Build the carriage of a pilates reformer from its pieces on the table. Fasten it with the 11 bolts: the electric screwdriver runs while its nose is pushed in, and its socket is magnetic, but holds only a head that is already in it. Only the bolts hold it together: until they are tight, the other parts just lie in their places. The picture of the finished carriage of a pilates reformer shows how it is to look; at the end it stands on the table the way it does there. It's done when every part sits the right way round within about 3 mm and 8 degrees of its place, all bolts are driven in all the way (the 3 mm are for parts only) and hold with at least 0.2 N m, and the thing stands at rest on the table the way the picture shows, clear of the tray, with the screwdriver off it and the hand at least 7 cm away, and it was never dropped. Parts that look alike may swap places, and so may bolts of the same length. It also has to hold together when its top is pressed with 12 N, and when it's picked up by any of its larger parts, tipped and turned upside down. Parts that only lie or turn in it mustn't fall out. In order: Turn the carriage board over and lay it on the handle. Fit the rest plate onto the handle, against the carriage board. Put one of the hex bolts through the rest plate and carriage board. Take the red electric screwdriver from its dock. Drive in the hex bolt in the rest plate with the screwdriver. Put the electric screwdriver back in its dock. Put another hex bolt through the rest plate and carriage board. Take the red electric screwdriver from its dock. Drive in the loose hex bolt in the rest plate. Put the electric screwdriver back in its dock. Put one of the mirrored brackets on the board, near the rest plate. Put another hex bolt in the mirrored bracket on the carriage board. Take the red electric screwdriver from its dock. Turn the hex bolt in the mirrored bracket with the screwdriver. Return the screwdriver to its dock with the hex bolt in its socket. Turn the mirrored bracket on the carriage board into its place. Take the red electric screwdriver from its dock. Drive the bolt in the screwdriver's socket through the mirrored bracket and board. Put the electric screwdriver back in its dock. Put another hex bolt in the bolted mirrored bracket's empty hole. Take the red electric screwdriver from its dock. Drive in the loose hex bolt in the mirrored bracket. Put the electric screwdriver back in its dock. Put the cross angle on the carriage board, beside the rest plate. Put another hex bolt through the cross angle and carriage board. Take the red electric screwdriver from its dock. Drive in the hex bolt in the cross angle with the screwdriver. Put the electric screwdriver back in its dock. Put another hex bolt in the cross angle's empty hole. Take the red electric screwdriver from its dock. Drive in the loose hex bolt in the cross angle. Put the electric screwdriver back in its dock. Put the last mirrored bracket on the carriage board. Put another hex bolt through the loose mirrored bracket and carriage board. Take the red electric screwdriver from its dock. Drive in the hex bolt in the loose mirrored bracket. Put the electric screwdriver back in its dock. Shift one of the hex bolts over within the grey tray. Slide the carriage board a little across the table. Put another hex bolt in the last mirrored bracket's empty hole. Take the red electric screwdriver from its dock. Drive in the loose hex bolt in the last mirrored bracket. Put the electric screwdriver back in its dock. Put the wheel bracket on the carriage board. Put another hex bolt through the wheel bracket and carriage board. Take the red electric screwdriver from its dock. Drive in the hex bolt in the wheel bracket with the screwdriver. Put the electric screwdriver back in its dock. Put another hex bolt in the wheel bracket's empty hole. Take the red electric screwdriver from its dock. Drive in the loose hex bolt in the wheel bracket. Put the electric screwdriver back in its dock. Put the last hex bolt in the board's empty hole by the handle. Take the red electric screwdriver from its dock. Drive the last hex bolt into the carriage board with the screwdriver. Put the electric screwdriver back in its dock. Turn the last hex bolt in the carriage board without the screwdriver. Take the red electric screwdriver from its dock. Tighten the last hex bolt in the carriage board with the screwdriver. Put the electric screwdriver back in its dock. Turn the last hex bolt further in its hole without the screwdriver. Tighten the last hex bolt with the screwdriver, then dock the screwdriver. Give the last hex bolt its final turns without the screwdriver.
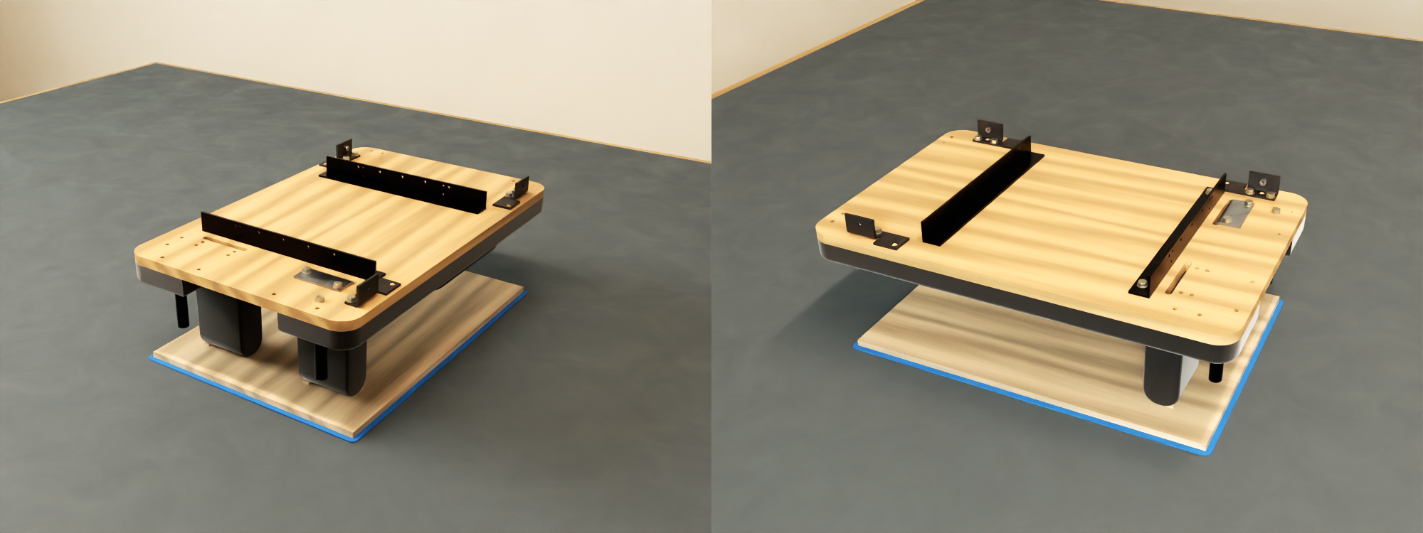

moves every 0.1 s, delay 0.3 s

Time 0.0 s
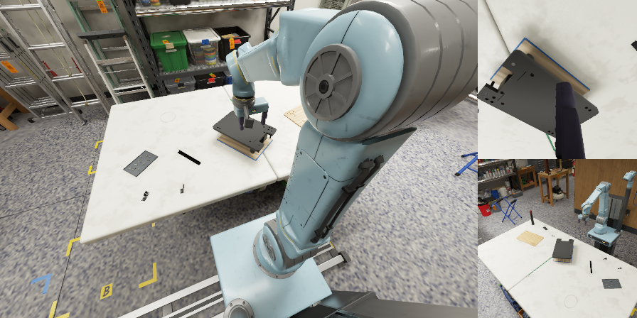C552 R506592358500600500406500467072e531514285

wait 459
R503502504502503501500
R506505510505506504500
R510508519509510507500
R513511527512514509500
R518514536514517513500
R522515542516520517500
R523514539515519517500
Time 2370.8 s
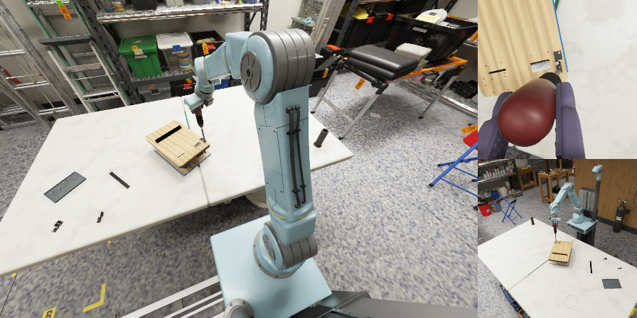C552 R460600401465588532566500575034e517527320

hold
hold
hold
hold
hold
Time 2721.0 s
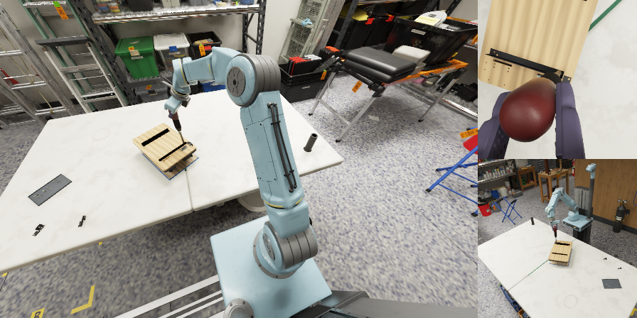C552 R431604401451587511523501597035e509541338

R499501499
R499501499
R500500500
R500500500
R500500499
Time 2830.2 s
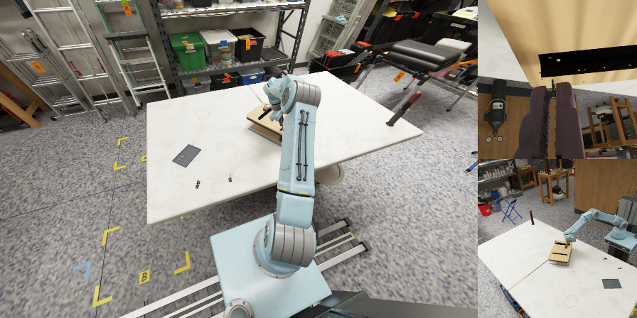C552 R564643425537590476553501585007e550567362

R500505500
R500503500
hold
hold
R500500500
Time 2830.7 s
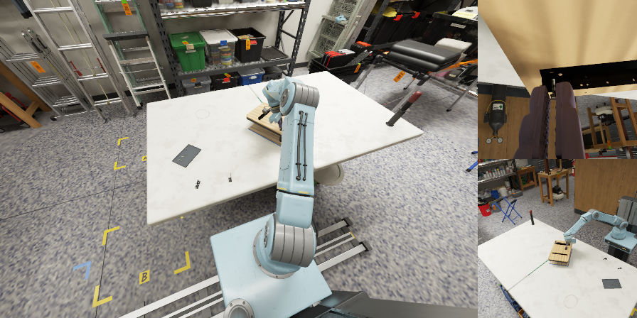C552 R563646425537590475553501585007e550569363

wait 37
R500500501500500502500
R499500501500500503500
R500500500500500503500
R499500500
hold
hold
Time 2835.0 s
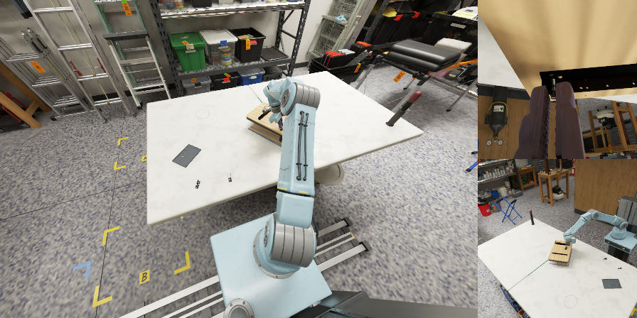C552 R563647425534591476553503585007e550569363

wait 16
R501500499500500499500
hold
hold
hold
hold
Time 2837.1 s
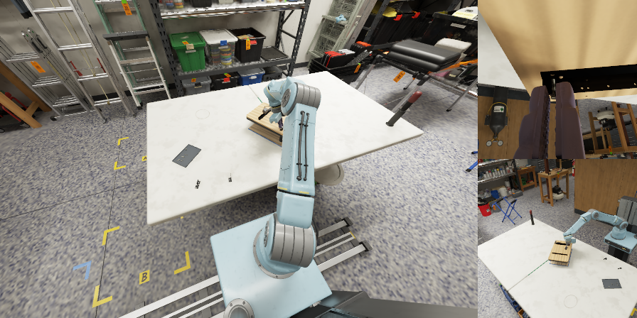C552 R563647425534591476553503585007e551569363

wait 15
R501501500
R501503500
R500505500
R500506500e502507500
R500506500500500500497
hold
hold
hold
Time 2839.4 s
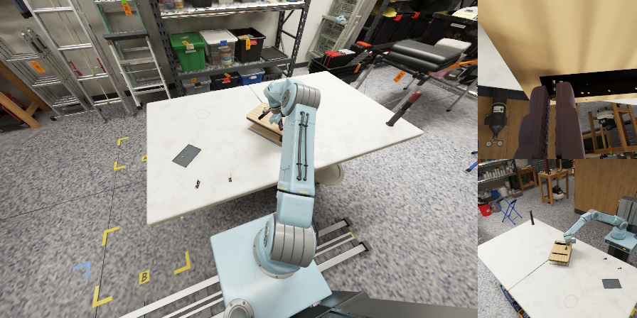C552 R563648425534591476553503585007e551569363

hold
hold
hold
hold
hold
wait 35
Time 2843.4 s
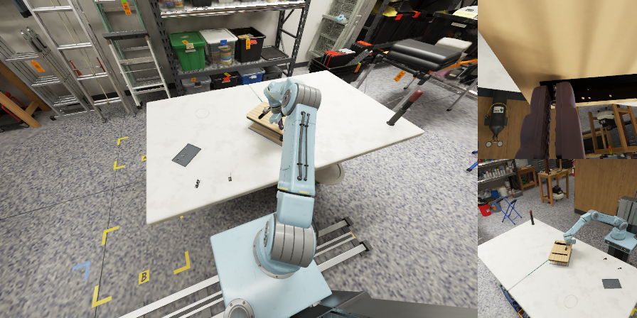C552 R564648425534591476553503585006e551569363

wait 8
R500498500
R500495500
R500494500
R500496500
hold
hold
hold
hold
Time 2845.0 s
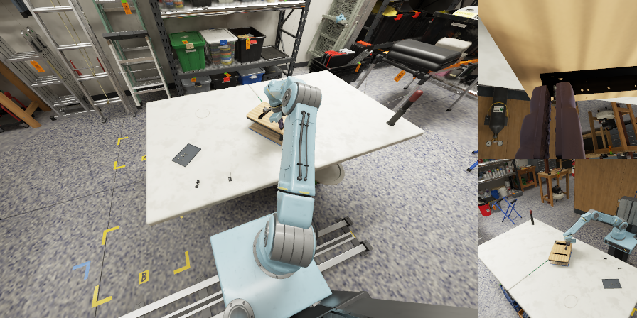C552 R564646425534591476553503585006e551568362

hold
hold
hold
hold
hold
hold
hold
hold
hold
hold
hold
hold
hold
hold
hold
hold
R499500500501500500500
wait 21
R500503500
R500505500
R500505499e500506499
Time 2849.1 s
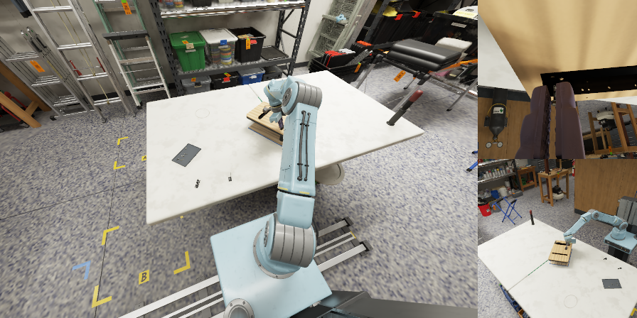C552 R563646425534591476553502585006e551568362

R500503499
hold
hold
hold
hold
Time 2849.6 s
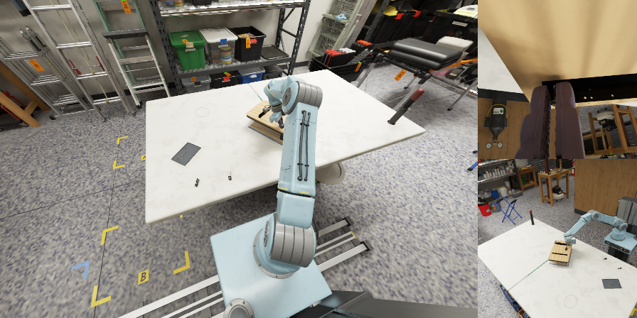C552 R563645425534591476553502585006e551568362

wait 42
R500498500
R500495500
R500494500e500493501
R500496500
hold
hold
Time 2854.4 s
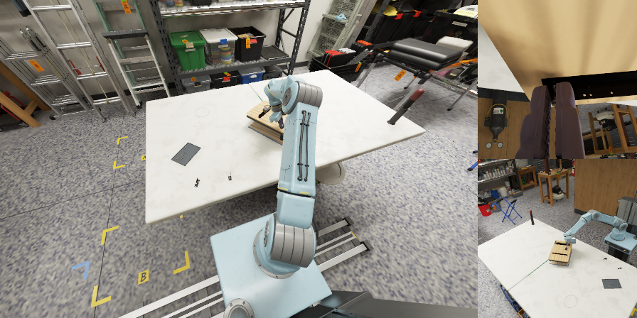C552 R563645425534591476553502585006e551567362

hold
hold
hold
hold
hold
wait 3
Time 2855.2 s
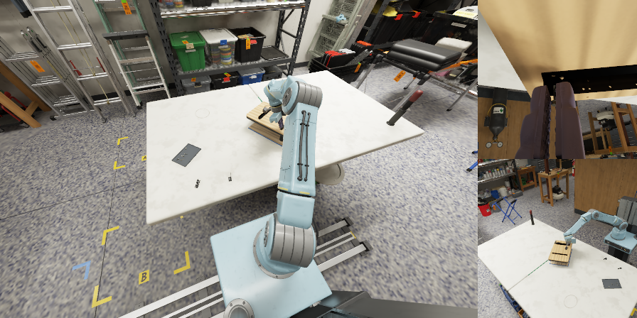C552 R563646425534591476553502585006e551568362

hold
hold
hold
hold
hold
hold
hold
hold
hold
R500500501
R500500501501500500500
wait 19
R500501500
R500503500
R500506500
R500506500e500507500
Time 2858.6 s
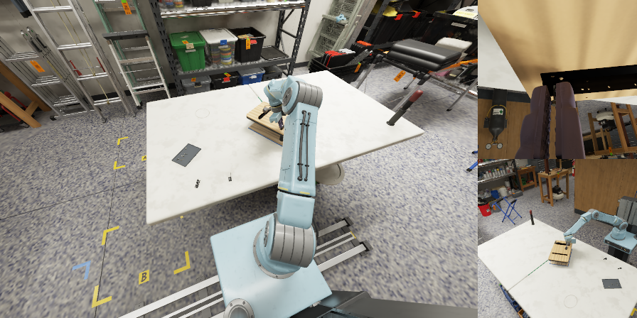C552 R563646425534591477553501585006e551568362

R500504500
hold
R500500500
hold
hold
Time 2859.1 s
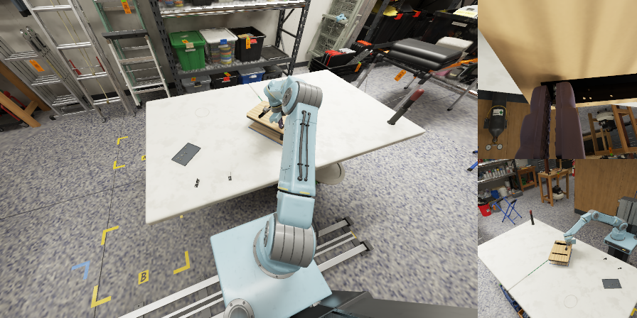C552 R563646425534591477553501585006e551568362

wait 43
R500501500
R500502500
hold
hold
hold
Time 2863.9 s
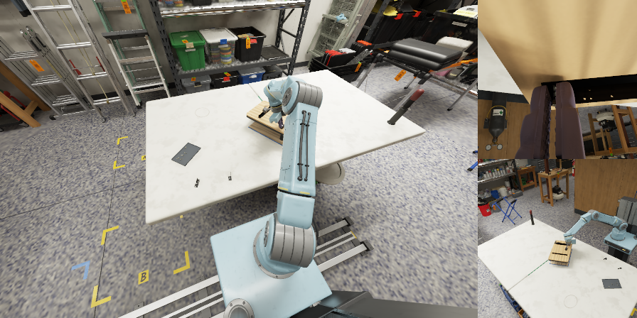C552 R563646425534591477553501585006e551568362

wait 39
R500497500
R500492500e500492500
R500487500e500486501
R500488500
R500495500
